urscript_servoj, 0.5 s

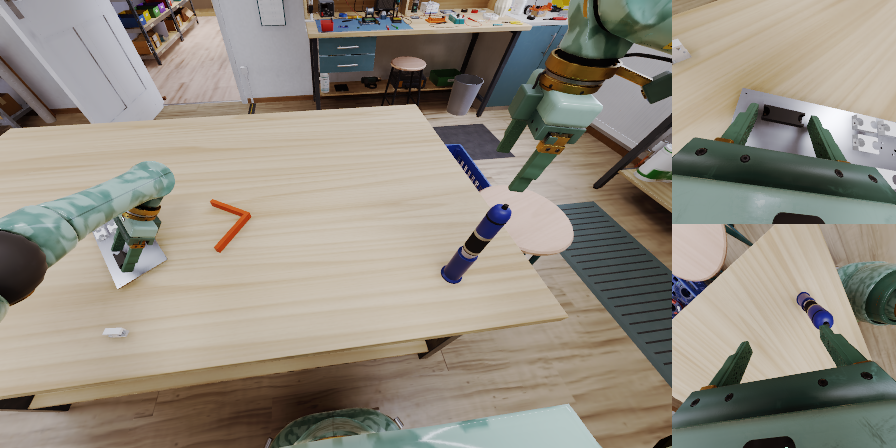R joints 122 64 -94 107 147 -125 17, 470 -338 273, 0 0 -100, -94 35 0, 95. L joints 82 31 -91 43 108 -134 12, 538 460 24, -43 56 -71, 79 62 0, 69. Torso joints 251. Base. Camera 179 -9 519, 62 -8 -78, -12 -99 0
servoj([2.1232, 1.1215, -1.6475, 1.8605, 2.5576, -2.1890, 0.3031]) # right
rq_move(36) # right
servoj([1.4233, 0.5340, -1.5806, 0.7436, 1.8851, -2.3429, 0.2080]) # left
rq_move(94) # left
set_torso([0.251])
set_base([0.000, 0.000, 0.0000])

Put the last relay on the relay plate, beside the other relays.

servoj([2.1223, 1.1220, -1.6466, 1.8612, 2.5562, -2.1884, 0.3004]) # right
servoj([1.4326, 0.5453, -1.5815, 0.7674, 1.9071, -2.3674, 0.2314]) # left
rq_move(106) # left
set_base([0.000, 0.000, 0.0001])
